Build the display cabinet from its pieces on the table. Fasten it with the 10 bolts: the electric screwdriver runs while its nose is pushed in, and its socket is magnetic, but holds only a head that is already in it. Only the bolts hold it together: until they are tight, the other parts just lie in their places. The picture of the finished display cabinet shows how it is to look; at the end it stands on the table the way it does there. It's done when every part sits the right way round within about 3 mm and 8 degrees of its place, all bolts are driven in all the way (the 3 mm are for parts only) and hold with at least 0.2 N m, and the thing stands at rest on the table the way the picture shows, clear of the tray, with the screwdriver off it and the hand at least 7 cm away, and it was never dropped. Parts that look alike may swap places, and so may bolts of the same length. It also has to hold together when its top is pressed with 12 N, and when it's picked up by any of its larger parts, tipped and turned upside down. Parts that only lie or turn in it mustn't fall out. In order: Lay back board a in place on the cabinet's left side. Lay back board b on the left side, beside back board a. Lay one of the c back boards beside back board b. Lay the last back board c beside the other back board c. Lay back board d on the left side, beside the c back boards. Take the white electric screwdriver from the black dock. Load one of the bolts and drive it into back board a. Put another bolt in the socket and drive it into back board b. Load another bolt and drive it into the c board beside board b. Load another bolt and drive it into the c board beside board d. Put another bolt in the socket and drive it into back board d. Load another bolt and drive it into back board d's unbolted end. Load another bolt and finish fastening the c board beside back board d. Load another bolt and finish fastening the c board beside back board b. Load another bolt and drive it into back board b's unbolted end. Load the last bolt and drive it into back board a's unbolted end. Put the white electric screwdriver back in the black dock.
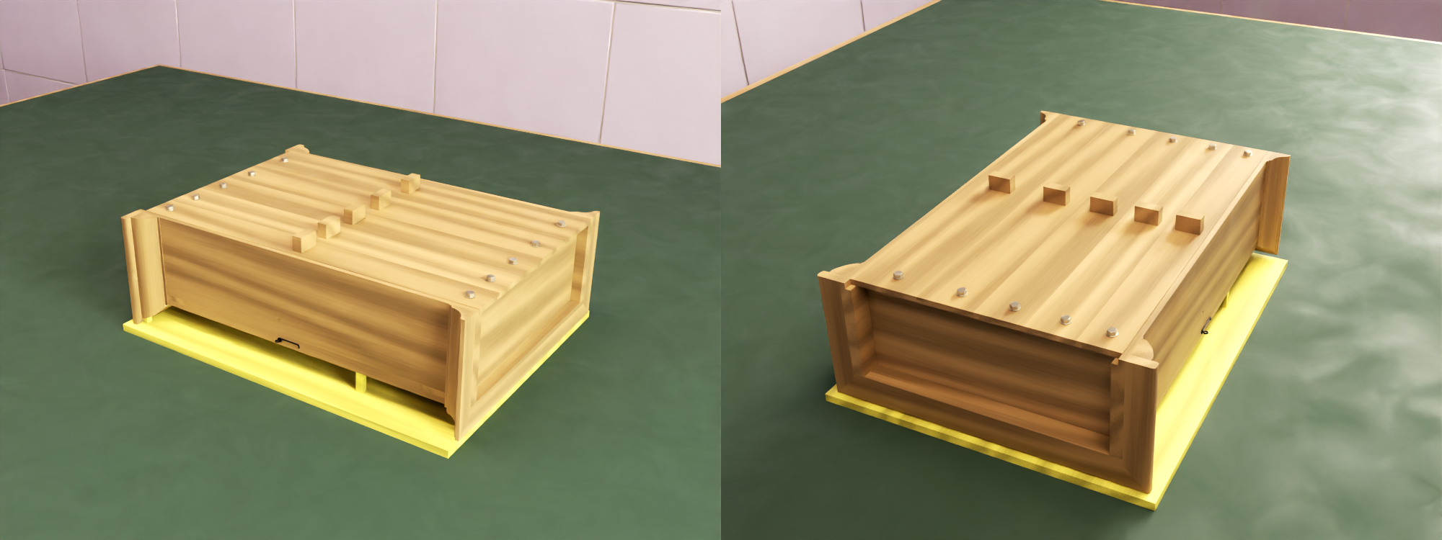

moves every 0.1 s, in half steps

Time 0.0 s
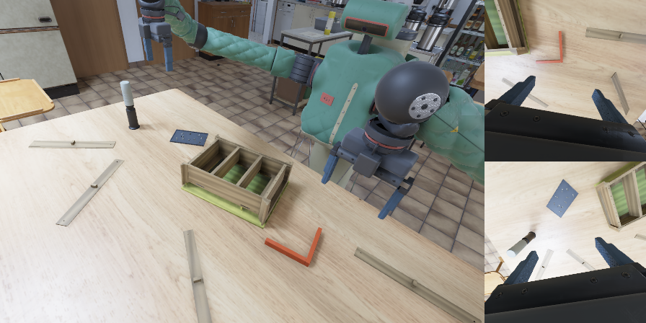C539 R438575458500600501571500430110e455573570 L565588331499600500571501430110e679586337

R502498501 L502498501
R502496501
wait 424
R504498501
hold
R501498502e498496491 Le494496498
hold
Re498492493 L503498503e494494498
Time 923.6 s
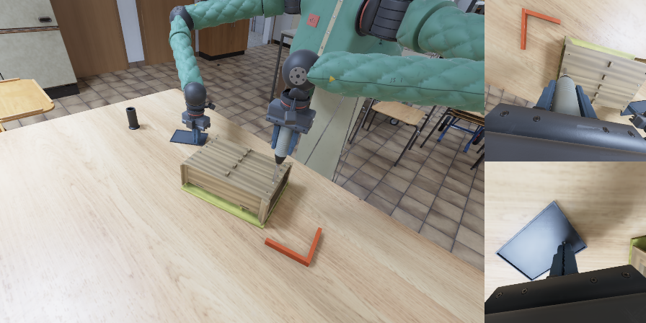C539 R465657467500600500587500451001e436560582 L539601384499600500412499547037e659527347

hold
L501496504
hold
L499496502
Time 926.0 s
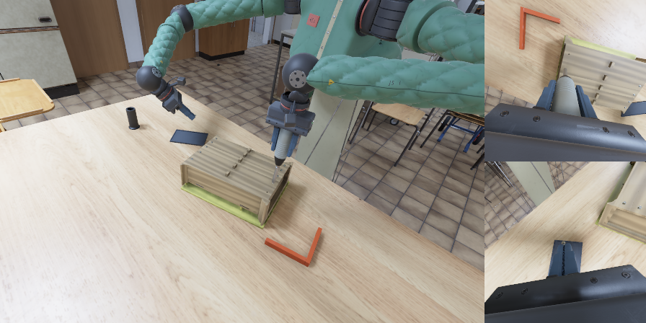C539 R463628471570570512517500401001e437561586 L539603385499600500412499547037e659528347

R481460501501554451500e514538549
R482460499496554451500
R490460491493552455500
R508466484490546460500
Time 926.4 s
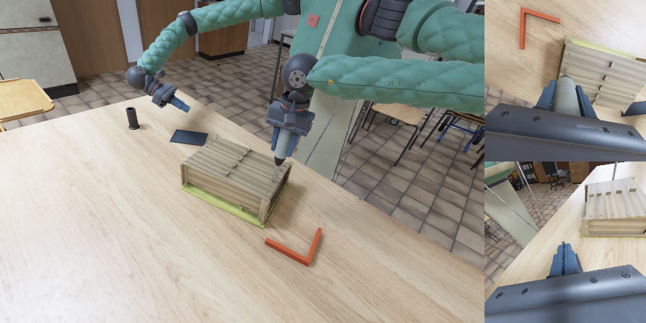C539 R460619470589541479477501403001e440568600 L539603385499600499412499547037e659528347

R522476479488538468500
R528486479488532474500
R528492481491524481500
R526496486494512490500e509520498
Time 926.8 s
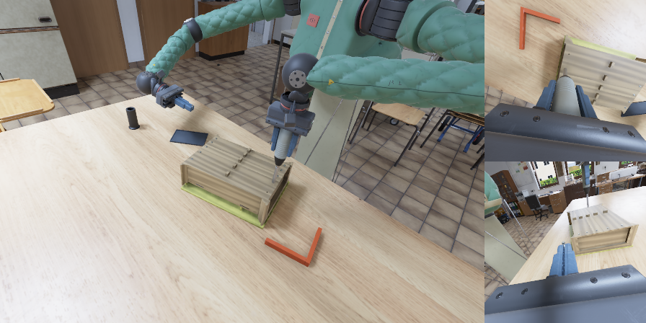C539 R465616465587520455454500411001e445577608 L539603385499600499412499547037e659528347

R519498493
R511500497
R504500501
hold
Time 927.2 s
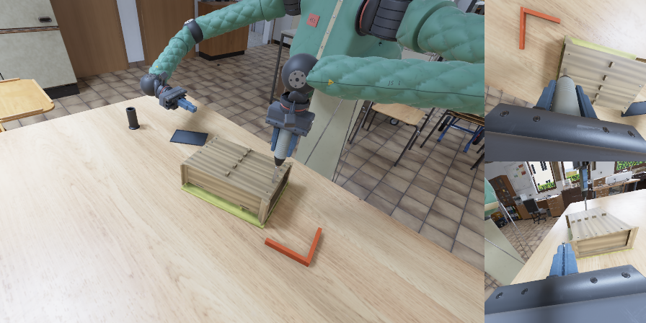C539 R467616463587519454453500412001e445577608 L539603385499600499412499547037e659528347

hold
hold
hold
hold
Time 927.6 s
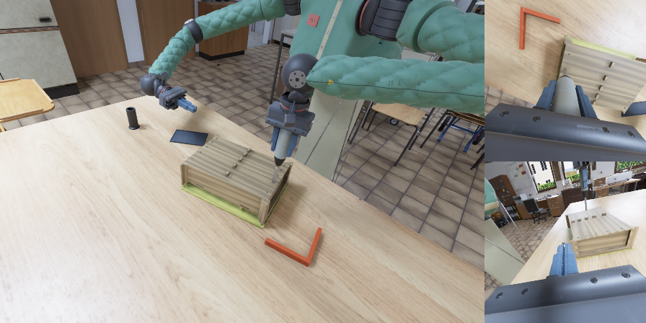C539 R467616463587519454453500412001e445577608 L539603385499600499412499547037e659528347

hold
L501502502
L503502503
L504502501
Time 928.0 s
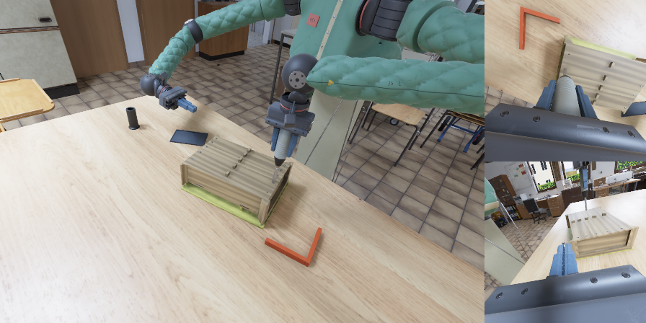C539 R467616463587519454453500412001e445577608 L539603385499600499412499547037e659528347

hold
L503502503
L501504502
hold
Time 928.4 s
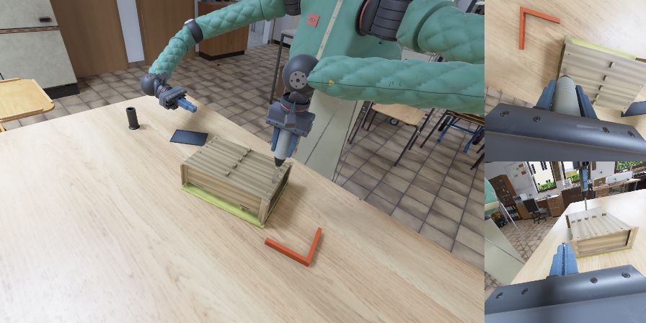C539 R467616463587519454453500412001e445577608 L539603385498600499412499547037e659528347

hold
hold
L503502503
hold
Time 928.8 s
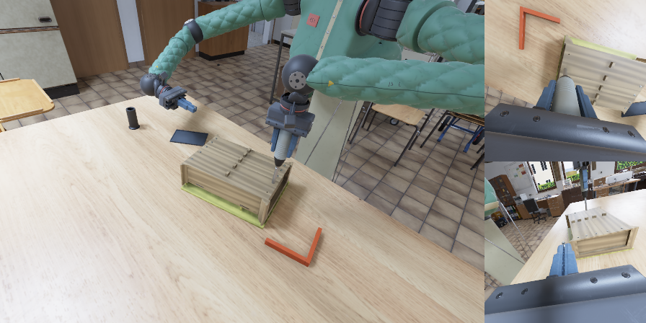C539 R467616463587519454453500412001e445577608 L539603385499600499412499547037e659528347

L504504501
hold
hold
hold
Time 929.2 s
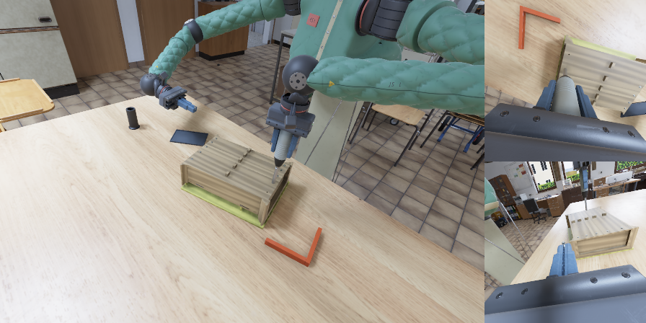C539 R467616463587519454453500412001e445577608 L539603385498600500411499546037e659528347

hold
hold
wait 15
L504498501
L502488501
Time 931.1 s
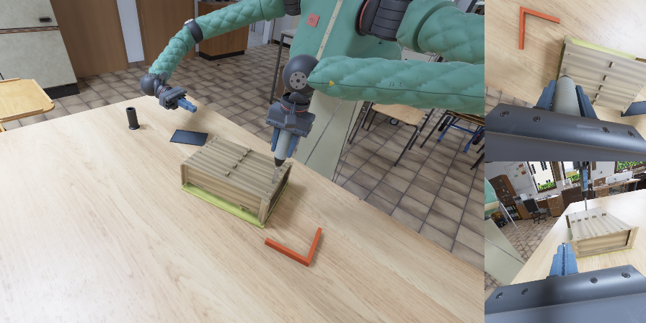C539 R467616463587519454453500412001e445577608 L539603385498600500412499547037e659528348

L502474501
L501450502
L498428508e485476496
L485424525
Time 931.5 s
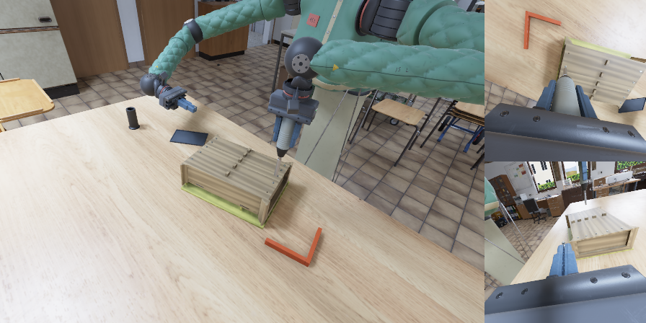C539 R467616463587519454453500412001e445577608 L539592385499600499412500547037e659525347

L466428541
L447450558
L434470569e395488489
L433482571
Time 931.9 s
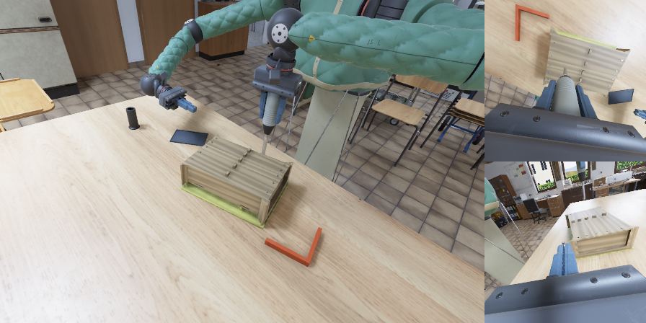C539 R467616463587519454453500412001e445577608 L526584398500600499412500547037e644521346

L435484572
L437486572e392494502
R503496503e499502487 L436488576
L436486578
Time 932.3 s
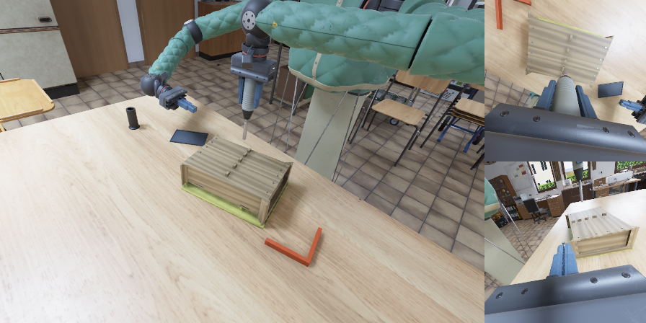C539 R467615463587519454453500412001e445578609 L512581414500600499412500547037e621519346

L436484576
L437488574
L440482571
L440482571
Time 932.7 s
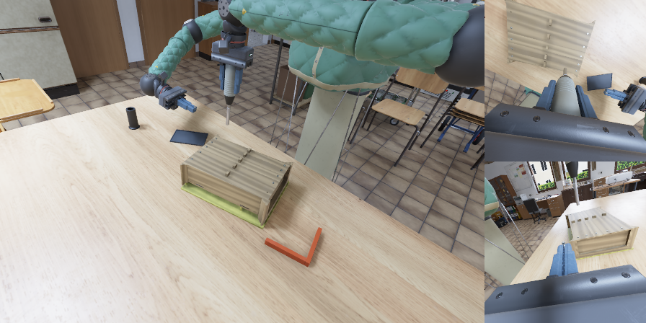C539 R467616463587519454453500412001e445577609 L498579430500600499412500547037e598517350

L440482571e401498532
L441484567
L439486565e409498538
L439488565
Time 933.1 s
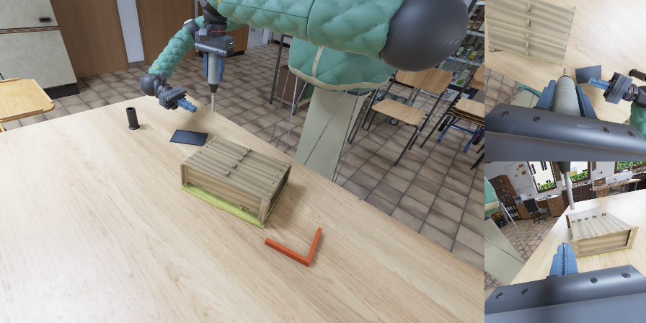C539 R467616463587519454453500412001e445577609 L483577445500600499412500547037e578516358

L439484565
L443486559e422498543
L451490553
L460490541
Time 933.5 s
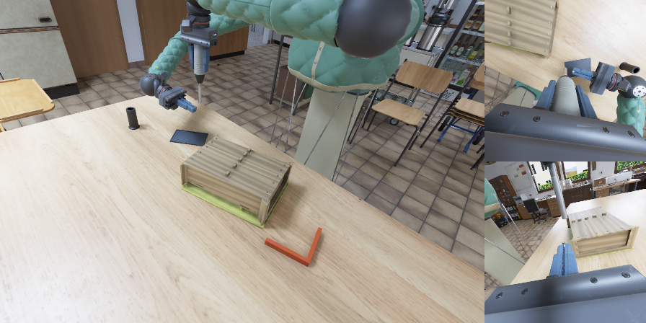C539 R467616464587519454453500412001e445578609 L471575458500600499412500547037e561515367

L471492532
L482498520
L490500514
hold
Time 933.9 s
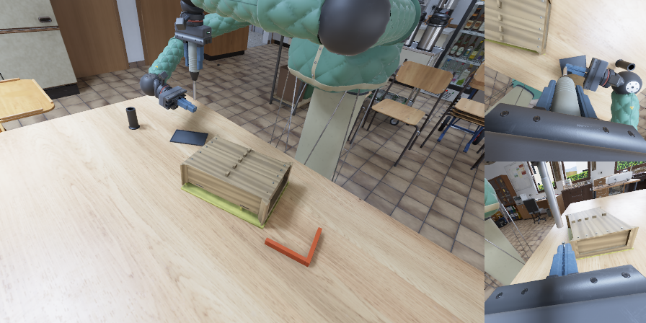C539 R467616463587519454453500412001e445578609 L467576462500600499412500547037e555515371

L502496501
hold
hold
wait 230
L501496498504496499500
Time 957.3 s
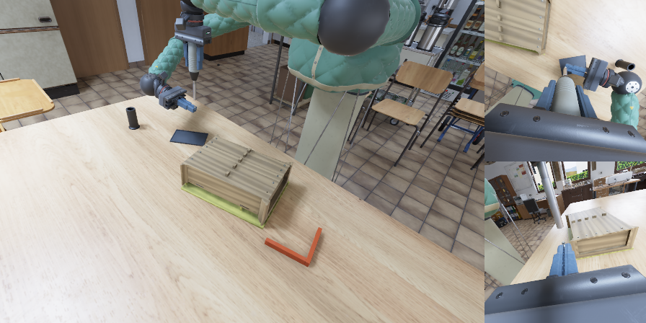C539 R467616463587519454453500412001e445578609 L467576462500600499412500547037e555515372

L497498489512478495500
L491504479518460488500
L488510474522450481500
L487514472522448479500e505542495
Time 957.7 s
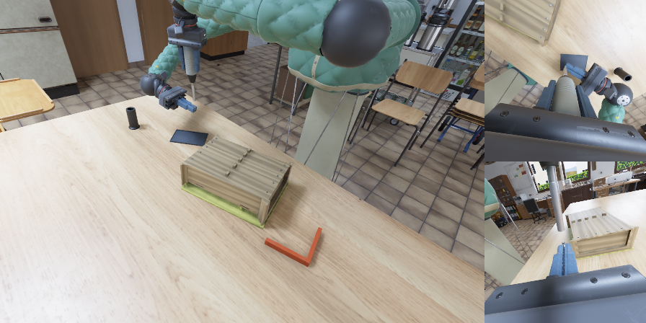C539 R467616463587519454453500412001e445578609 L464578458507599513403504522037e557521370

Re499506487 L490518475520452478500
L494520482515462481500
L499514489509478490500
L505514497
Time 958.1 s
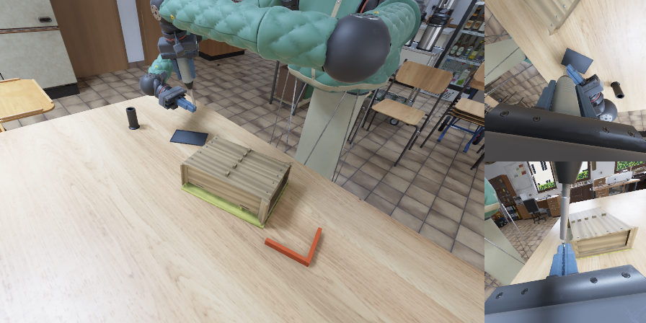C539 R467616463587519454453500412001e445578609 L462583454515595527401516496037e559527368

L504504499
L506500502498500501500
L507498504495500503500
R502496499 L510494511490500506500
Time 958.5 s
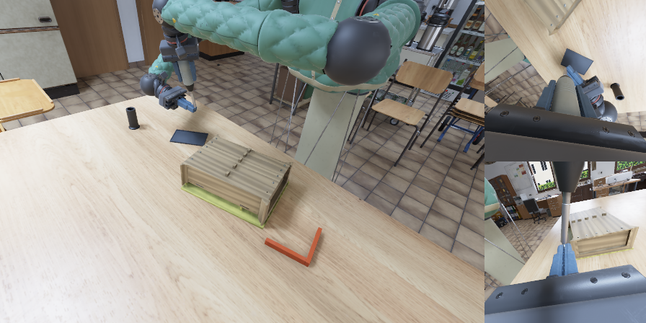C539 R467616463587519454453500412001e445578609 L463584455513596526401515495037e559527368

L515490523478500511500
L518488532471502515500
L520492534469502515500
L519494528474504514500
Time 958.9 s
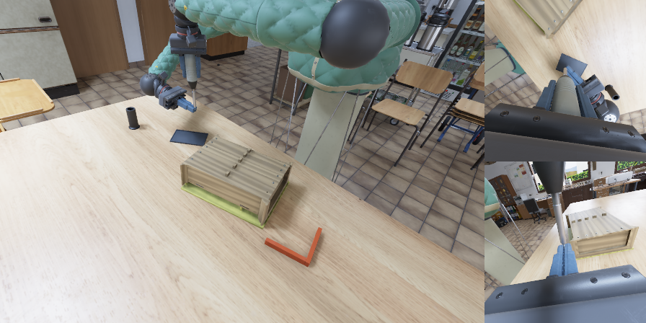C539 R467616463587519454453500412001e445578609 L465583460505599510400505494037e555519371

L513498514485518509500
L506498502496532501500e492502506
Re501506488 L503496497501536498500
L504494499500536500500
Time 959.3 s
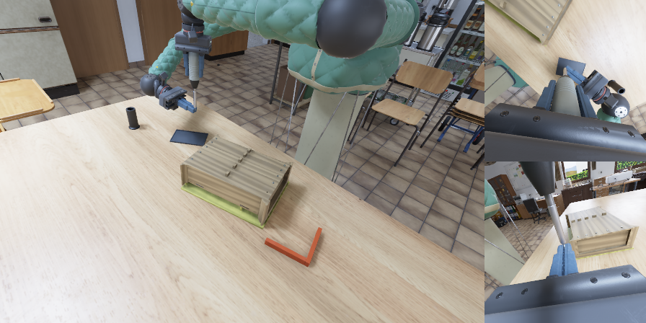C539 R467616463587519454453500412001e445578609 L467583462500600500400500510037e554516372

L504494501500536500500
L505500503500536500500
L504496501500536500500
L504496499500536500500
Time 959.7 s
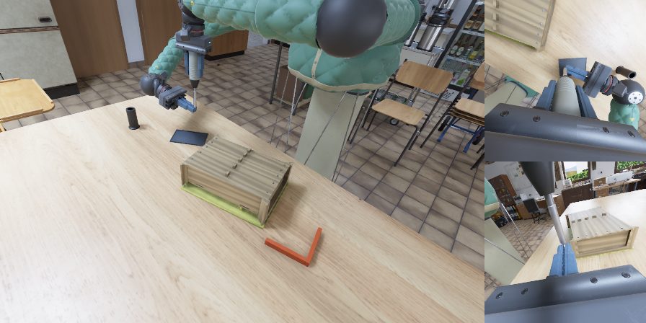C539 R467616463587519454453500412001e445578609 L467583463499600499408499540037e554517372

L504496499500536500500
L504496499500536500500
L504498499501536498500
L502498501501536498500e495508505
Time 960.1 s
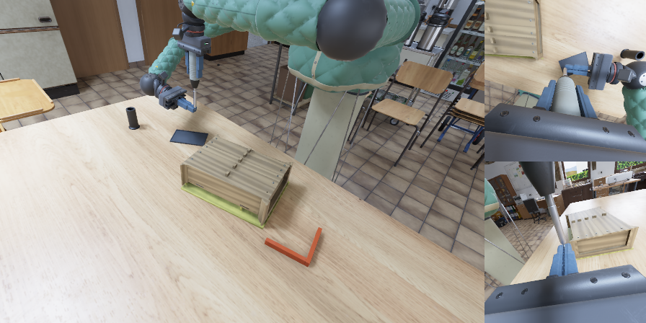C539 R467616463587519454453500412001e445578609 L467583462499600500423500564037e554518372

Re499506487 L504496501500536500500
L504494501500536500500
R502492501500500500500 L504490499500534500500
L506500500501536498500
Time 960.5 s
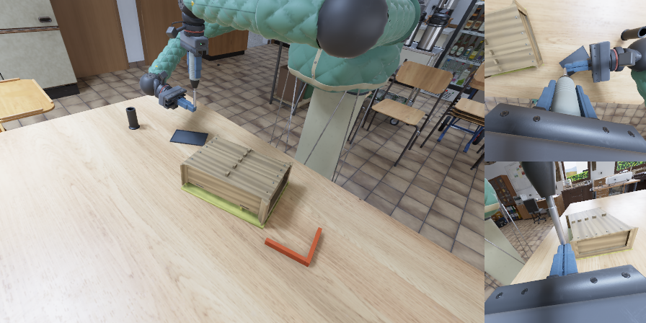C539 R467616464587518454453500412001e445578609 L467583463499600500443500582037e555517371

L504494499501536498500
L504494499500532500500
L504496499500516500500
hold
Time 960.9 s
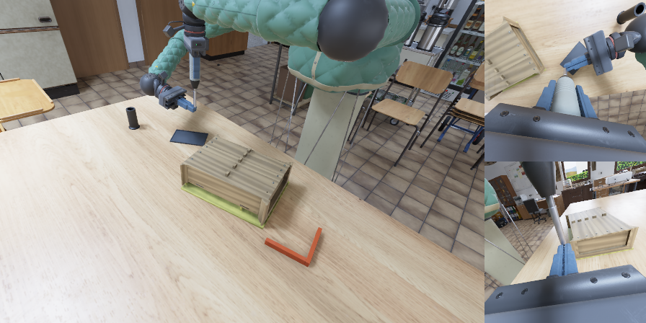C539 R467616464587518454453500412001e445578609 L467583462498600500462499593037e555518371

hold
L504496501
R502498499
hold
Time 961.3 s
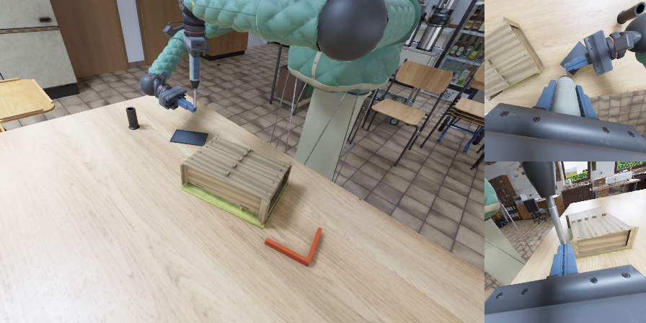C539 R467616463587518454453500412001e445578609 L467584462499600500462500593037e555518371

hold
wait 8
R502498501502500501514
R502498501502500501509
hold
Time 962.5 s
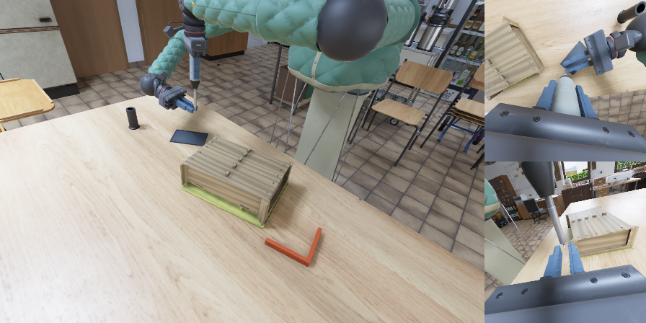C539 R467616464587519454453501412011e445577609 L467584462499600500462500593037e555518371

hold
R504496499
hold
R498498501 L507492498
R488498507 L514486493
R478496521 L524480481
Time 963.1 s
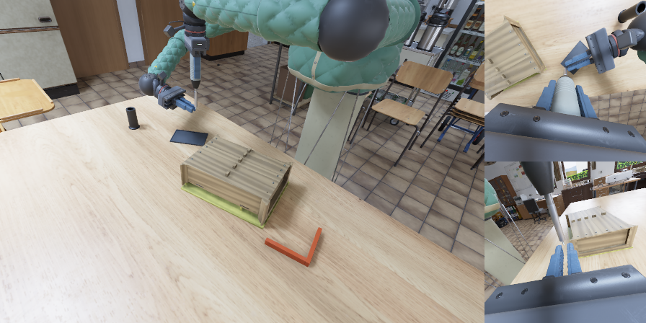C539 R466616464587519454453501412009e445577609 L468583462499600500462500593037e556517371

R470496534499500502500 L533480469500498500500
R468502551506500516500 L543484456500494500500
R471510571519500536500 L553486442500490500500e559500464
R474516584528500551500 L558488431500486500500
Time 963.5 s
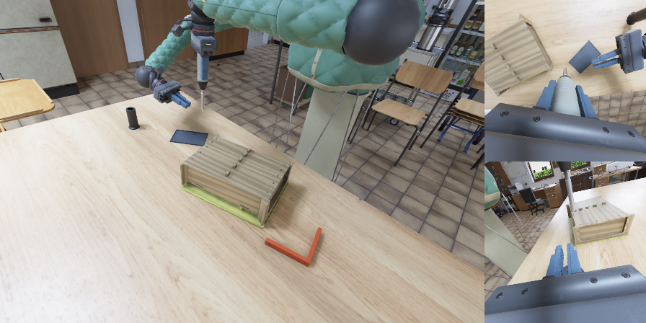C539 R458618476583533456453500412009e444570619 L476580452499600500458500591037e567516363

R479522586530500558500e491416551 L559492427500486500500
R482524584532500560500 L555494424500484500500
R482522582534500561500 L551496425500482500500e575506468
R482522582535500563500 L551500425501482498500
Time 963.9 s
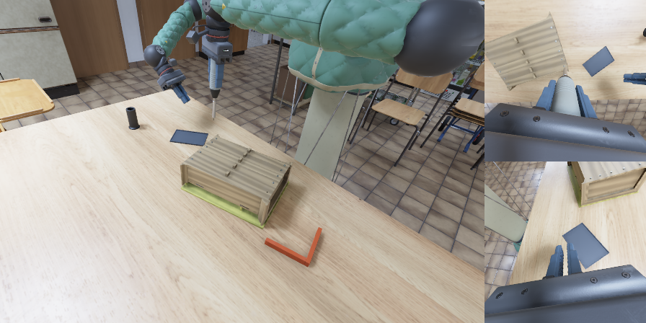C539 R454623494559574468452500412009e444552632 L488580436498600500447499585037e586517355

R483520580533498563500 L551502425501480498500
R482518576531498556500e501458513 L551502431500480500500e572508478
R481516572528500549500 L553506433500480500500
R483510566524500544500 L556504430500480500500
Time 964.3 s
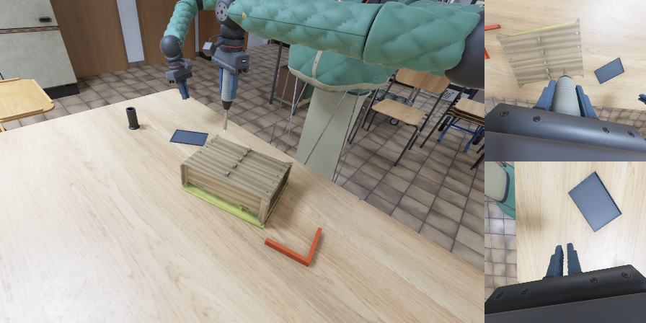C539 R450628509526596486453500412009e445542639 L498581422499600500437499577037e604518349

R485508556520500534500 L560504429500478500500e581508484
R490504545514500524500 L558502429500478500500
R496502532509498515500 L556506428500480500500
R501504521506498508500 L556510430498482499500
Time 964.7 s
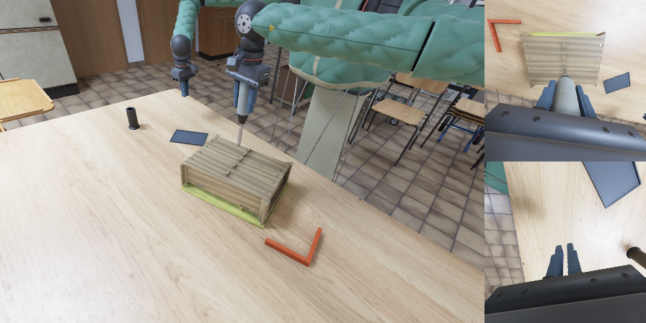C539 R447630521503600498452500412009e447539643 L510583406499600500425499566037e624520346

R502498509503500505500 L553508431498482499500
L553512431500482500500
R502498501 L556514430500484500500e570508502
Re492510490 L555514434500486500500
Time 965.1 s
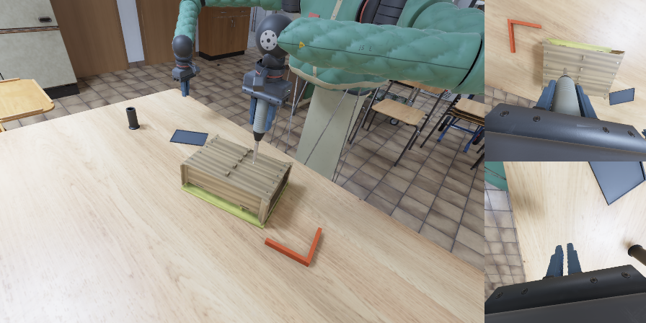C539 R447630522500600500453500412009e447539643 L522586390499600500416499555037e643522345

L548512442500488500500e554508506
Re494508490 L542512451500490500500
L531508461498494499500
L523516475
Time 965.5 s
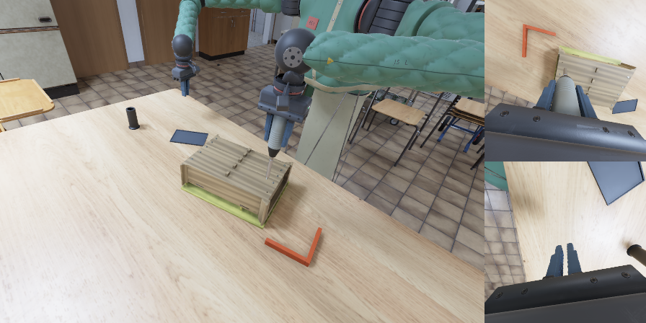C539 R447629522500600500453500412009e447540643 L532590377499600499412499547037e655522347

L513522489500498500500
L505510495
hold
hold
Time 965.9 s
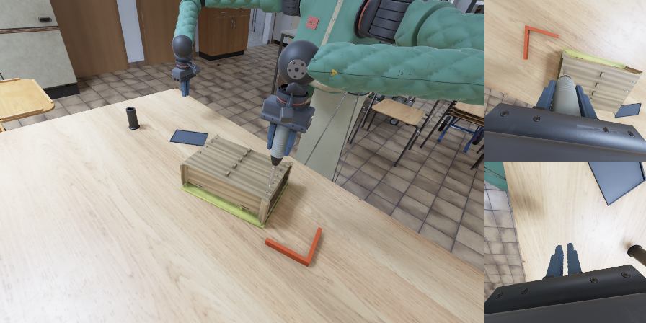C539 R447630522500600500453500412009e447540643 L534594375499600499412499547037e657524347

L501494502
hold
hold
hold
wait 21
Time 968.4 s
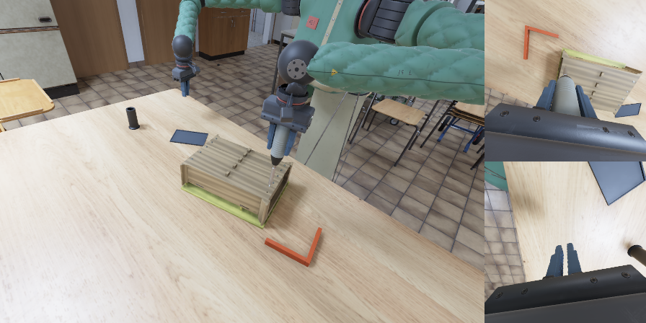C539 R447630522500600500453500412009e447540643 L534594375499600499412499547037e657524347

hold
hold
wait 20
L499500502
L498506501
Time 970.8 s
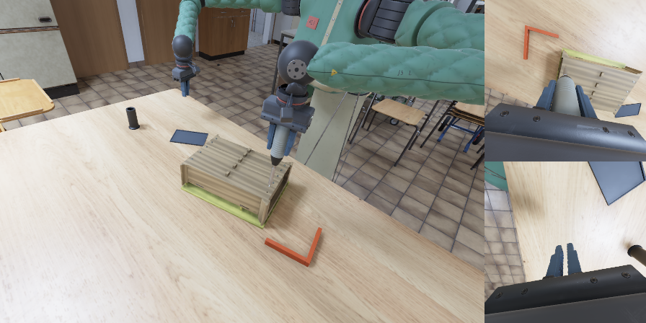C539 R447630522500600500453500412009e447540643 L534594375499600499412499547037e657524347

L498512501
L498514501
L499512502
L501508502
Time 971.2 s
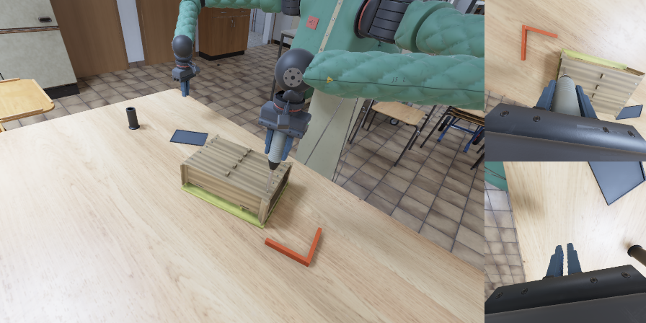C539 R447630522500600500453500412009e447540643 L533599375499600499412499547037e656525347

L503504505
L504500507
L501498502
L497496497
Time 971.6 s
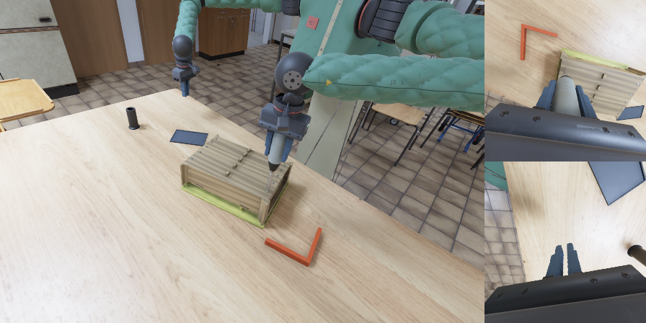C539 R447630522500600500453500412009e447540643 L533600375499600499412499547037e656526347

L501496498
L508496500
L507496504
L500496506
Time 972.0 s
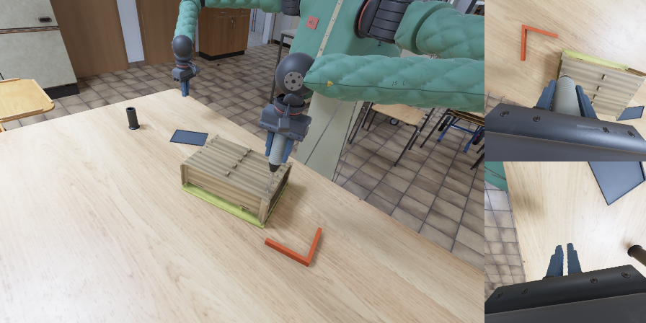C539 R447630522500600500453500412009e447540643 L533600375499600499412499547037e657526347

L497496503
L499496498
L504496499
L507496504
